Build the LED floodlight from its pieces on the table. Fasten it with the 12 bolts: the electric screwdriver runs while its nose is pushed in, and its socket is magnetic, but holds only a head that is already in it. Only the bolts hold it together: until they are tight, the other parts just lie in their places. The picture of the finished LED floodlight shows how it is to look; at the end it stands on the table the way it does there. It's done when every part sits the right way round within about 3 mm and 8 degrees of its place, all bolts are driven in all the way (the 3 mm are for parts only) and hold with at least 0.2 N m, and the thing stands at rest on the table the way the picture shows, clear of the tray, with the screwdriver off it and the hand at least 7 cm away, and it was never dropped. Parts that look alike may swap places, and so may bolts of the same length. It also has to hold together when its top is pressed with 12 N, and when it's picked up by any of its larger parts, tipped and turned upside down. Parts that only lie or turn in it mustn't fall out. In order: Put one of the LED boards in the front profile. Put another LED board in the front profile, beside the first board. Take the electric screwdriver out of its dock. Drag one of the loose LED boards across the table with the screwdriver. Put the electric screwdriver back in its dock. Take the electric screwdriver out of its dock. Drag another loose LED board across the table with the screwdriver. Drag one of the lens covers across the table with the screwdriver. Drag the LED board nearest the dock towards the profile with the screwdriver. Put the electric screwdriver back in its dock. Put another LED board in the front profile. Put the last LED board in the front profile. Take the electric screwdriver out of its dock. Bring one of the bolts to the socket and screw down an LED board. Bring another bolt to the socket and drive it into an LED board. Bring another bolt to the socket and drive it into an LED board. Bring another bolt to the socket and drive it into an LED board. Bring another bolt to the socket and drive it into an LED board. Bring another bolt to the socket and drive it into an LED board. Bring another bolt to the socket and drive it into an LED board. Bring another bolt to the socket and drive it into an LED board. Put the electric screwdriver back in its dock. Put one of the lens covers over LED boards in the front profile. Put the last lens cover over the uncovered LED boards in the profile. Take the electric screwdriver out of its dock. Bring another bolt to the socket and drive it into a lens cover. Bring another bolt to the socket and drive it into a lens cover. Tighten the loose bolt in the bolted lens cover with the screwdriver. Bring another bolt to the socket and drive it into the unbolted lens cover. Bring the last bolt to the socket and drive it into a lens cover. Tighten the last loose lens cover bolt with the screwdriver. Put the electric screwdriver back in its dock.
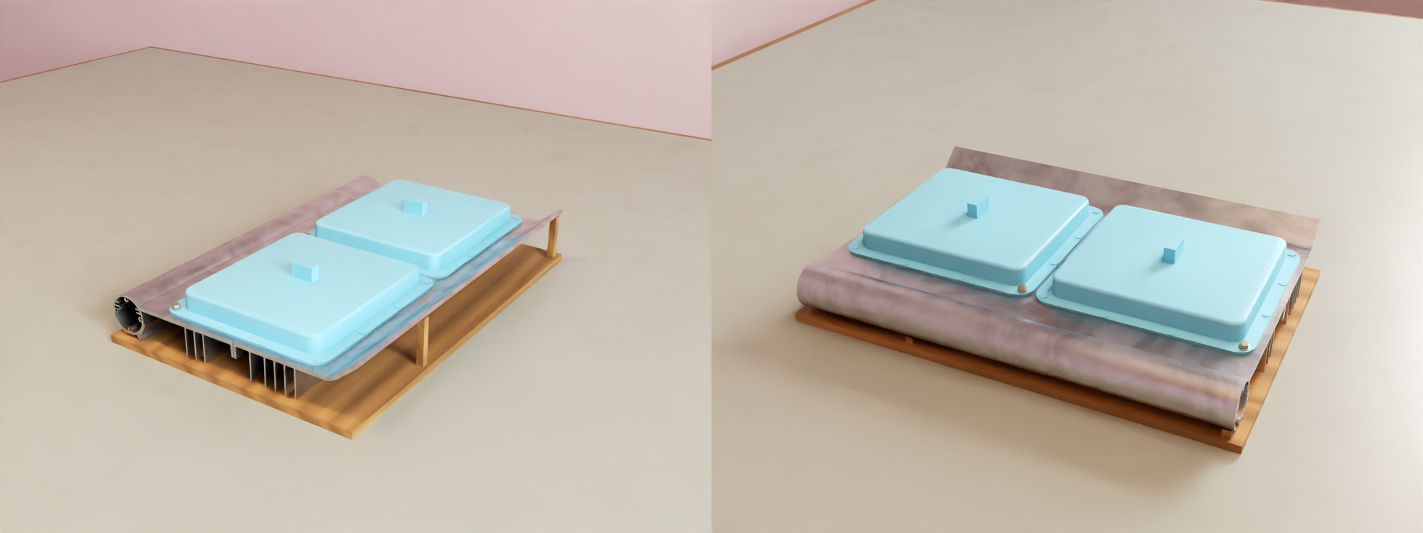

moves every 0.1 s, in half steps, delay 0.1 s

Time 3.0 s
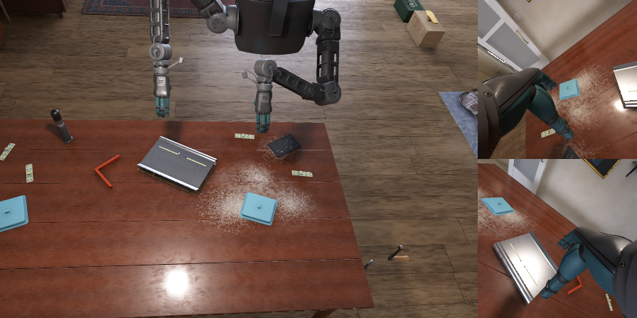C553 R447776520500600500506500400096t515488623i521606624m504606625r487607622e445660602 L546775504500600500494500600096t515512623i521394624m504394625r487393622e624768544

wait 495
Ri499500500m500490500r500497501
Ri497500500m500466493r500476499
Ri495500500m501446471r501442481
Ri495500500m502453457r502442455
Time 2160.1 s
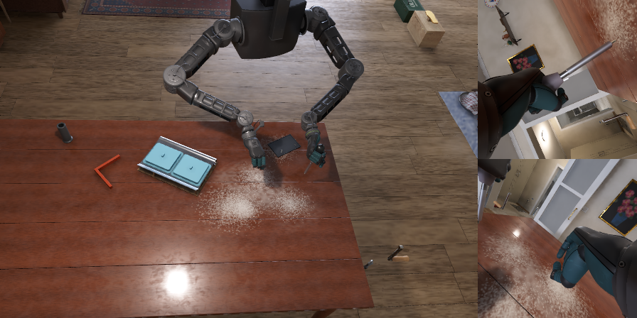C553 R551818472515591461532458415003t517534606i518560608m506543574r490540566e454764547 L620799467570512429571504571000t536440604i520466573m505467572r491470566e659769586

R500502500 L467492477502508487500
L486496491
hold
L500500500501502502500
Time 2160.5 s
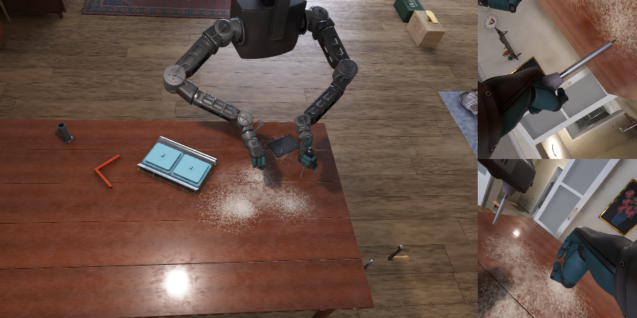C553 R551818472515591461532458415003t517534606i518560608m506543574r490540566e454764547 L611797461566505425575495566000t536440604i520466573m506467572r491470566e651766581

hold
Li501490485m500491485
hold
L500498500503500501500
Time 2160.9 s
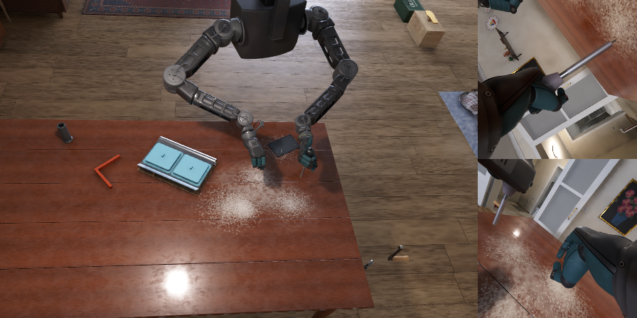C553 R551818472515591461532458415003t517534606i518560608m506543574r490540566e454764547 L611797461566505425575495566000t536440604i520466573m506467572r491470566e651766581

B500500498
L500498500501500502500m499490485 B500500493
B500500484
B500500474
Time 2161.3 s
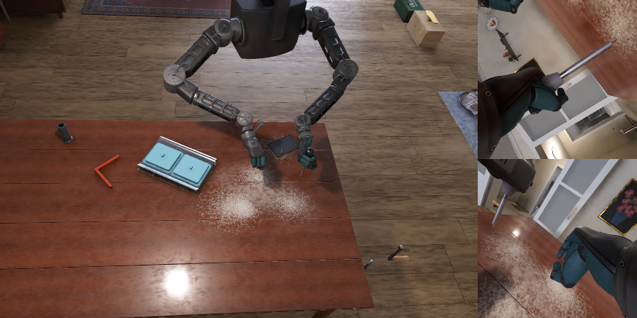C553 R550818472515591461531458415003t517534606i518560608m506543574r490540566e453764547 L609797460565505424576495565000t536440604i519466573m506467572r491470566e651766580

B500500465
B500500457
B500500449
B500500442
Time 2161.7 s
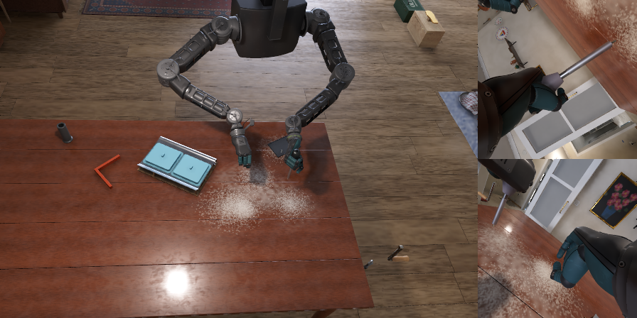C553 R530818474510591459521458412003t517534606i518560608m506543574r490540566e441764563 L588797455556505417583495555000t536440604i519466573m505467572r491470566e642766568

B500500436
Lm500491485 B499500430
B499500426
B500500422
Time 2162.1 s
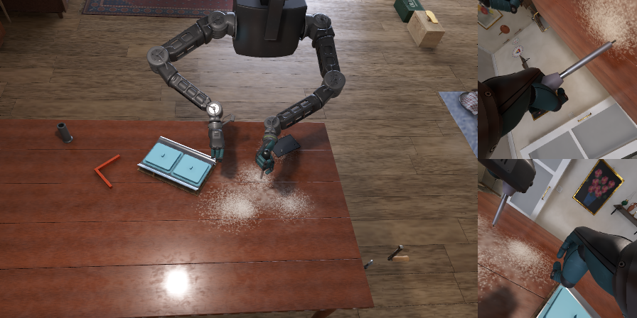C553 R498818483502591458503458409003t517534606i518560608m506543574r490540566e428764589 L551797453538505408592495538000t536440604i519466573m505467572r491470566e625766552

L500500500 B500500420
B500500418
B500500417
B500500418
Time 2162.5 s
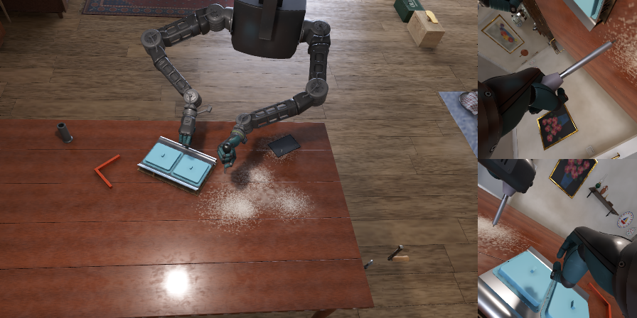C553 R466818499493591459484458411003t517534606i518560608m506543574r490540566e421764613 L512797459518505402598495518000t536440604i519466573m505467572r491470566e608766541

B499500420
Lm501490485 B499500423
B500500427
B500500431
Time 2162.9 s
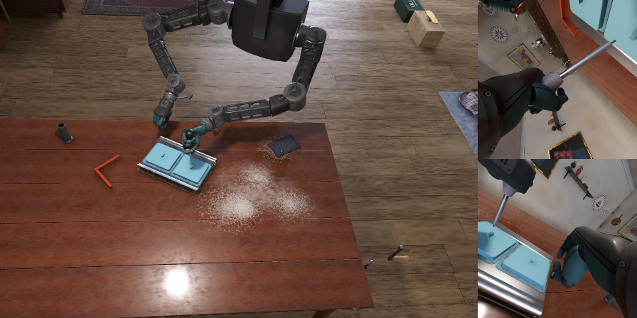C553 R435818525483591461463458417003t517534606i518560608m506543574r490540566e418764647 L470797475494505400600495494000t536440604i519466573m506467572r491470566e583766532

B500500437
B500500443
B500500451
Lm500490485 B500500458
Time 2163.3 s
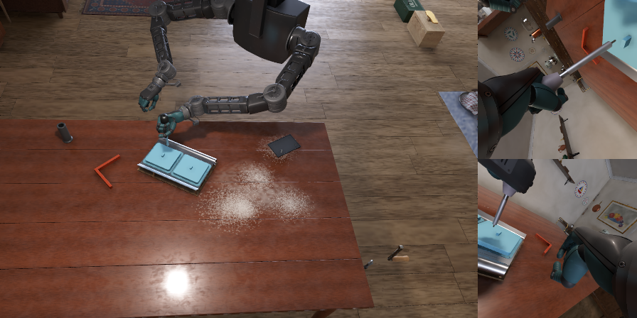C553 R414818554475591466446458427003t517534606i518560608m506543574r490540566e423764678 L437797498473505404596495473000t536440604i519466573m506467572r491470566e558766529

B500500467
B500500476
B500500485
hold
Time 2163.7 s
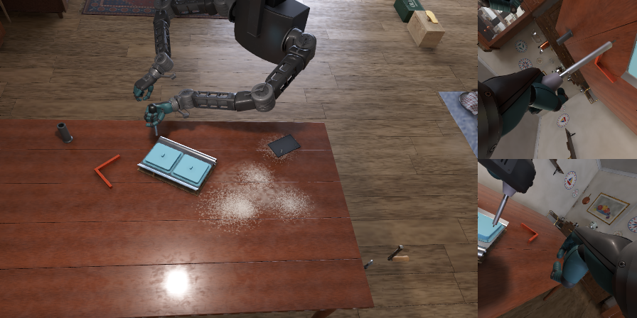C553 R407818567472591468440458432003t517534606i518560608m506543574r490540566e427764689 L424797509465505407593495464000t536440604i519466573m506467572r491470566e549766529

hold
Lm499490485
Lr499489488
Li501490484
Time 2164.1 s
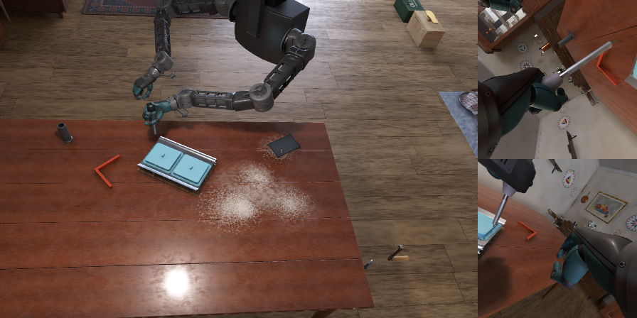C553 R406818568472591469440458432003t517534606i518560608m506543574r490540566e427764689 L424797510464505407593495464000t536440604i519466573m505467572r491470566e549766529

hold
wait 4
Lm500490485
hold
Li502490485
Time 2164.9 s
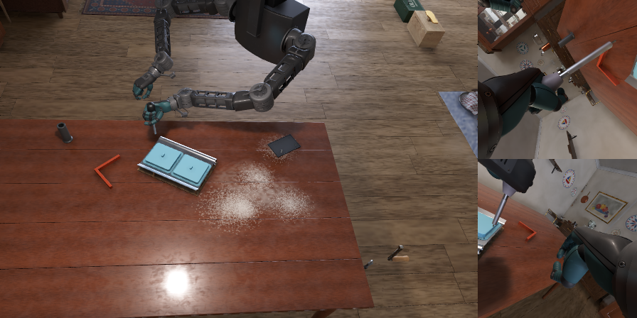C553 R406818568472591469440458432003t517534606i518560608m506543574r490540566e427764689 L424797510464505407593495464000t536440604i519466572m505467572r491470566e549766529

L503504494
L509512486502496499500
L511524483
L508534489m501490485
